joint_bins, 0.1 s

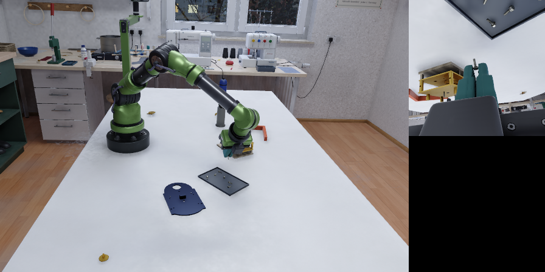R joints 54 51 24 75 -25 100 12, 378 -204 72, -12 58 -80, -98 -20 0, 6. Camera 222 -1189 571, 7 91 -41, 100 -5 4

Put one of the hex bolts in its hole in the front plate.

128 142 132 117 130 150 121 1
